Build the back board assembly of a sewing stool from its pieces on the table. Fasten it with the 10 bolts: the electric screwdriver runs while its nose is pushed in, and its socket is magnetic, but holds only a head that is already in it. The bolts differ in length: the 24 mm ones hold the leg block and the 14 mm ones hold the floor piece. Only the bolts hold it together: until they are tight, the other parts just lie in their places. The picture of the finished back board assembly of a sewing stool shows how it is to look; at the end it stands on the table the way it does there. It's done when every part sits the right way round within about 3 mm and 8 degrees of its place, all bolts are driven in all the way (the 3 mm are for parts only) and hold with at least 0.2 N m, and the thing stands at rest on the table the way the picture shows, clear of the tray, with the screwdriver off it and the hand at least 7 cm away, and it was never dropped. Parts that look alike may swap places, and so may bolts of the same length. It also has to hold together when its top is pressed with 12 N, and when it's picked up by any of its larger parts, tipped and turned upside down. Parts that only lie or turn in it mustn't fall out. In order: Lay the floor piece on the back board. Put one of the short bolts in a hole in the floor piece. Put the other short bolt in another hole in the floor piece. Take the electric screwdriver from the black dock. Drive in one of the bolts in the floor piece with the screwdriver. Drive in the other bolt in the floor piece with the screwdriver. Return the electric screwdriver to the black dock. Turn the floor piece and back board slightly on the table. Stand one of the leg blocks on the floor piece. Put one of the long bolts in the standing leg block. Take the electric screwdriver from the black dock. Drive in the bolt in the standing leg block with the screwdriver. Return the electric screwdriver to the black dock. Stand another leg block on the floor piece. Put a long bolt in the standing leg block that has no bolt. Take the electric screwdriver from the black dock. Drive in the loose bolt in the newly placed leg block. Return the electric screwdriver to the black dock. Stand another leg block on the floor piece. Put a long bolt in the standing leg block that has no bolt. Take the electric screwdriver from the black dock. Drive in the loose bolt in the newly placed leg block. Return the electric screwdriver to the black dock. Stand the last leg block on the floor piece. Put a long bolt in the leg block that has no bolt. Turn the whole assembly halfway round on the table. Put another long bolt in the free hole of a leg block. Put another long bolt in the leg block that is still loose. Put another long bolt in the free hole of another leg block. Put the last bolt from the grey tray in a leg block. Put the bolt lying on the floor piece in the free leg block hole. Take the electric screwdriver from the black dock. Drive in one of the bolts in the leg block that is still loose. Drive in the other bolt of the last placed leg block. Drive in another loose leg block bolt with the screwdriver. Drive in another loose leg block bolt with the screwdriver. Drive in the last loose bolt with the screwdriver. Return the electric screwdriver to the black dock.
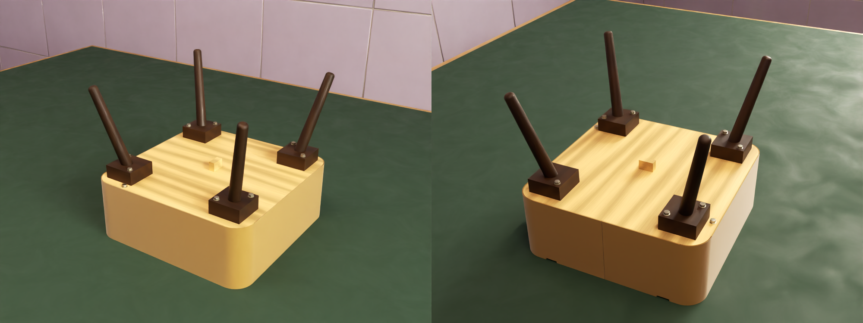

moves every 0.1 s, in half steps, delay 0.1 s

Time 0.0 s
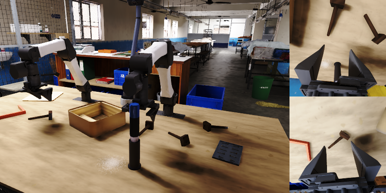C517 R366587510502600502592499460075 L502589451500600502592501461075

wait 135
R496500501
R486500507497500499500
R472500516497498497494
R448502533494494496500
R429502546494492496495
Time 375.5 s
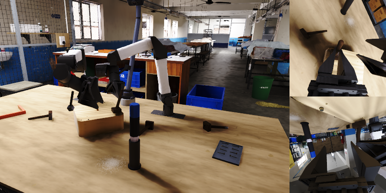C517 R453573461592538491508506600074 L472574479514575435412479457011

L496508499497500497500
L497508499
L498510501499500498500
L499514503501500497500
L499518504
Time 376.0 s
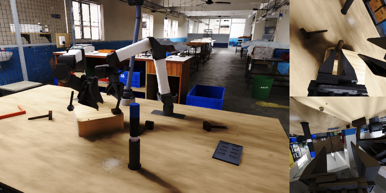C517 R453573461592538491508506600074 L471575479516574435412480456011

hold
hold
L499516504504500499500
hold
hold
L498516505
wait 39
L499512503502500499500
L498508501500502500500
L498506501
L500508500500500500516
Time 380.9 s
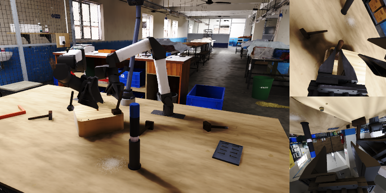C517 R453573461592538490508506600074 L471575479516574434412480457011

L498506501
hold
hold
hold
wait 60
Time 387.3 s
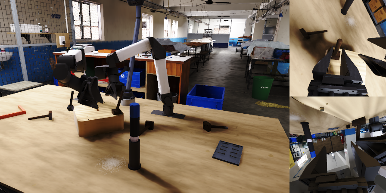C517 R453573461592538490508506599074 L471576479516574434412480457027

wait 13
L497502503
L496494508502502499500
L494484513
L489472523
L485460529498500505503
L487448528493500509500
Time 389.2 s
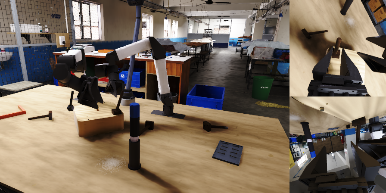C517 R453573461592538490508506599074 L471571482515574434412480458030

L485442522484498516493
L481442517480498526500
L480446516475498532494
L486450515472498535500
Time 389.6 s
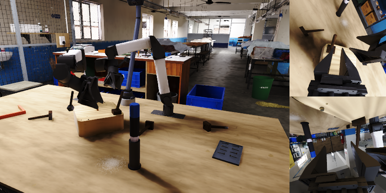C517 R453573461592538490508506599074 L468563485509569428415468459019

R500506500 L489450517472498540500
L491450516474498541500
L493452517475498538496
L493452517475498538500
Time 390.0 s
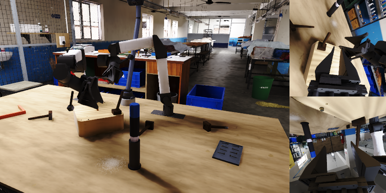C517 R453573461592538491508506600074 L465554489494556417427440466015

L496452518476498540500
L500452517479496543500
L512454509483492542500
L526458491488486538500
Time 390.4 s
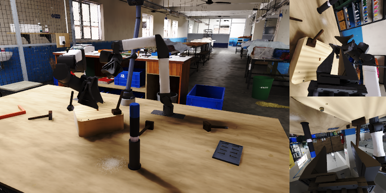C517 R453573461592538491508506600074 L464547491484543411443423472015

L546464473493480534500
L563472461501476532500
L577476454505472532500
L583478454505470532500
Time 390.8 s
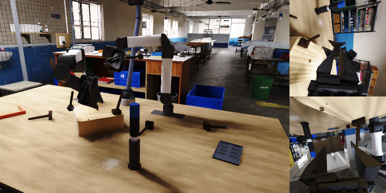C517 R453573461592538491508506600074 L472541486487538409464412468015

L586482461503470533500
L587488465503470533500
L581492471502472529500
L562498476502476525500
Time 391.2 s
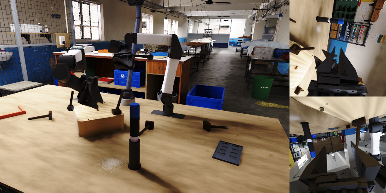C517 R453573461592538490508506600074 L489537478498538407493408463015

L546504481503480520500
L537508485504482518500
L533512484502482518500
L529524473505476521500
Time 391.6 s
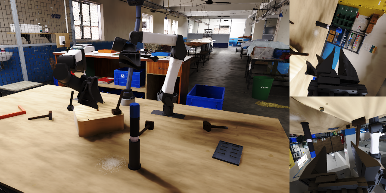C517 R453573461592538490508506600074 L496537475505538408508408462015

L527536463506468523500
L524542455507464525500
L521548450506464523500
L520554448506464523500
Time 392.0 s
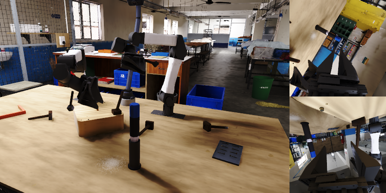C517 R453573461592538491508506600074 L501542468517542411528411463015

L522556450506464523500
L525556451505464526500
L528554452503464527500
L531552451502462525500
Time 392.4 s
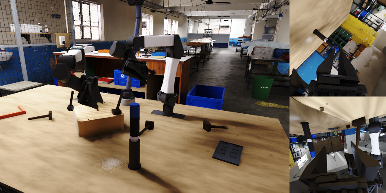C517 R453573461592538490508506600074 L505551459530547417549418470015

L537554449502462525500
L540552450500462525500
L544550450499462526500
L547554452498462524500
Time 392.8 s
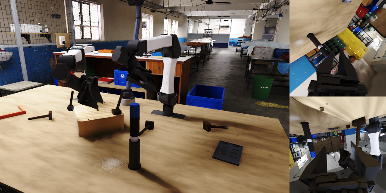C517 R453573461592538490508506600074 L513559450541553426566427485015

L551556452496462525500
L554556455495462523500
L557554458495464523500
L562554459495464523500
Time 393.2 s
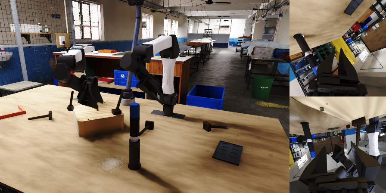C517 R453573461592538490508506600074 L522567441550557435578437505015

L565554462495462523500
L566556466495462521500
L568554470493462522500
L569552473490464520500
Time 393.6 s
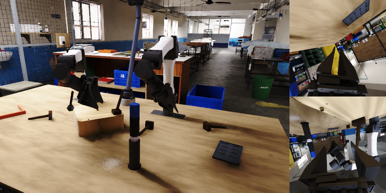C517 R453573461592538490508506600074 L534576434557561445582449527015

L572552477490464520500
L576554482492464520500
L579554483490462520500
L583556488490460519500
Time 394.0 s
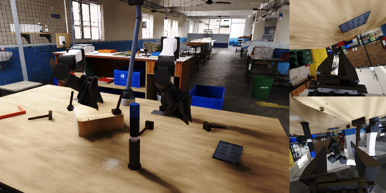C517 R453573461592538490508506600074 L548583430561564454578462549015

L584554492488460519500
L587554495488462519500
L589552498487462517500
L592554501487462517500
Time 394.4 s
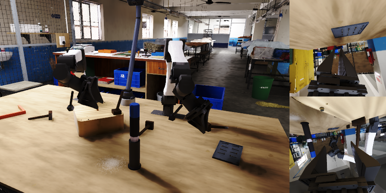C517 R453573461592538490508506600074 L567591428564568464565477573015

L592554508487462517500
L591554512487462517500
L589554517486462515500
L586554522486462514500
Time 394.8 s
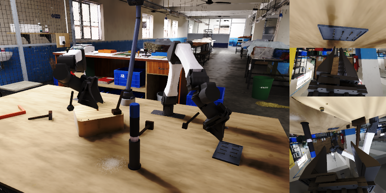C517 R453573461592538490508506600074 L582598429565570472549489586015

L573550525488468513500
L553544519491476510500
L533538514494484506500
L516532509
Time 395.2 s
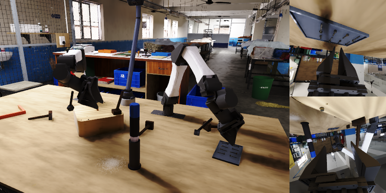C517 R453573461592538490508506600074 L594604432566572478533498594015

L505526507
hold
hold
hold
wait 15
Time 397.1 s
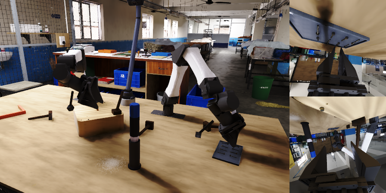C517 R453573461592538490508506600074 L596606432566572479531499595015

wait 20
L499514503499500504496
L501508502499500503500
L503504501499502503500
L501514504
L500526506501502504500
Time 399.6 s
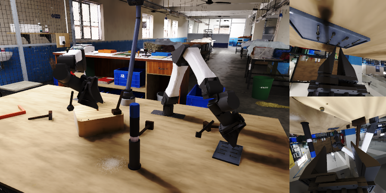C517 R453573461592538490508506600074 L596606432565572478532500595011

L499528504
L501524502
L499524504503502503500
L497528510506502504500
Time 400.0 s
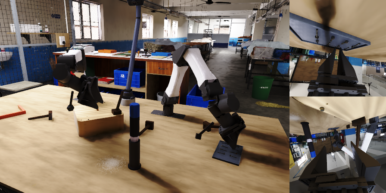C517 R453573461592538490508506600074 L596609432565573477532501595011

L497526510
hold
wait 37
L499522509505502502488
hold
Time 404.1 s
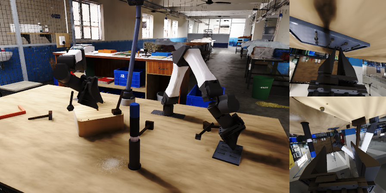C517 R453573461592538490508506600074 L596610432564573478532501595011

L497522510
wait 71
R503504503502500499500 L498510507503500503500
R506498506501502504500 L500488500501500502500
R506500511503510509500 L505468496500500500500
R506500517508516516500 L510448492498500501500
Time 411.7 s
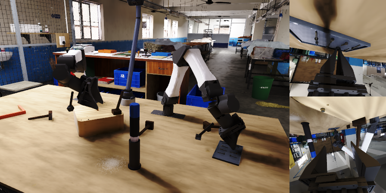C517 R453574461592538490508506600074 L596609432564573477532501595006

R505496521510522518500 L520434484496502501500
R505492520509526518500 L532428476498504501500
R504494522509532518500 L547420471500504500500
R502498523510536518500 L561414468500504500500
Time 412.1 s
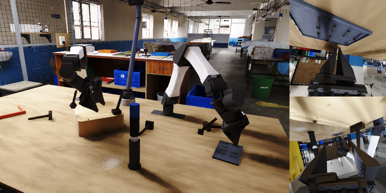C517 R454577464585550483520498598074 L598602431563575478533499594006

R499502526510538516500 L571420473503506501500
R496504525508538512500 L573428485507508502500
R496502525505536509500 L571430496509508501500
R495500523505536507500 L570422505507508502500
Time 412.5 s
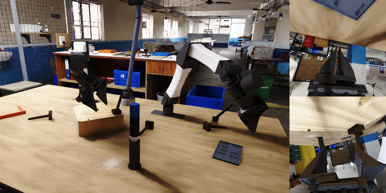C517 R454579469574560469543494590074 L610585425563573476536500593006

R497496520502530506500 L567416515506508500500
R496494514501522502500 L560414521506508500500
R497492510498514501500 L536424519506512498500
L501438508508518497500
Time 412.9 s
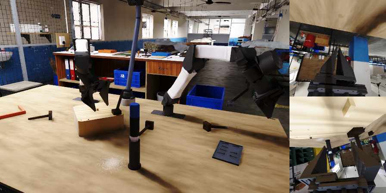C517 R453581472564564458559492580074 L622568427563574475540496591006

L464450500513524493500
L435452491518528490500
L409452483518534485500
L395444484516536484500
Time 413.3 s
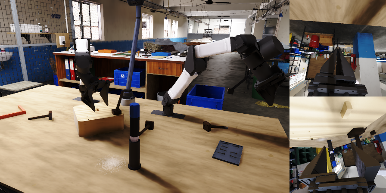C517 R452581473563564457561492579074 L616558427562573472554486583006

L390438490513538483500
L389440497512538481500
L391448505514536480500
L395454508516536479500
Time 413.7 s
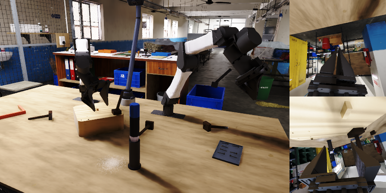C517 R452581473563564457561492579074 L598550423561570464569475568006

L397460509516536479500
L400462516516536479500
L402462524515538478500
L404460530514538478500
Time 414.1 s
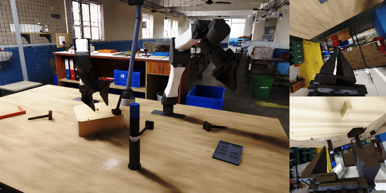C517 R452581473563564457561492579074 L579544423560567456579461548006

L408460535513538476500
L413458537511536477500
L415462543510536475500
L420464545510536475500
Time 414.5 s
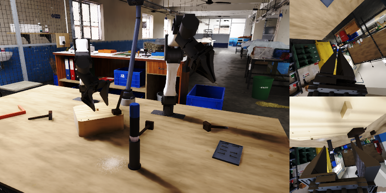C517 R452581473563564457561492579074 L561537427556563447582447524006

L424466550510536475500
L431466550510536475500
L438470554508536474500
L443470554507536472500
